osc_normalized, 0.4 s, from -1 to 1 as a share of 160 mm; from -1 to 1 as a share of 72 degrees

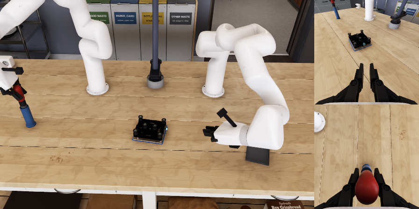R 370 -597 194, 0 50 -87, 100 1 1, 34. L 535 248 141, -54 -72 -43, -80 60 0, 14. Camera 1351 71 936, -78 -4 -63, -4 100 -1

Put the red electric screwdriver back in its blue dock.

[0.000, 0.000, 0.000, 0.000, 0.000, 0.000, -0.34, 0.000, 0.000, 0.000, 0.000, 0.000, 0.000, 0.69]
